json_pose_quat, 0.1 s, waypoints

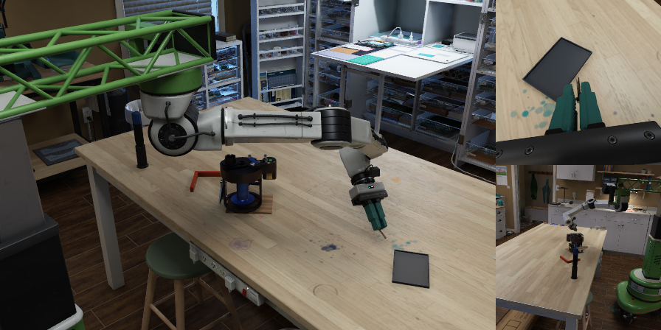R 792 -301 92, -36 -67 -65, -92 39 10, 11. Base. Camera -337 -894 896, 64 63 -44, 69 -72 -2
{"arm": {"position": [0.792, -0.301, 0.092], "rotation": [0.373, 0.519, -0.745, 0.191], "gripper": 0.011}, "base": [0.000, 0.000, 0.000]}

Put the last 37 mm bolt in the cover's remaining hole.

{"arm": {"position": [0.773, -0.234, 0.128], "rotation": [0.331, 0.572, -0.737, 0.139], "gripper": 0.000}, "base": [0.000, 0.001, 0.000]}
